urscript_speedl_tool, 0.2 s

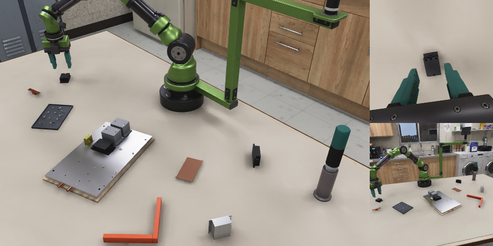R -509 687 1350, -2 99 13, 100 1 10, 48. Camera 757, 0 59 81, 100 0 0

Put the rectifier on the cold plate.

speedl(in_tool([-0.005, 0.000, -0.016, -0.02, -0.34, 0.00]), a=5)
rq_move(124)
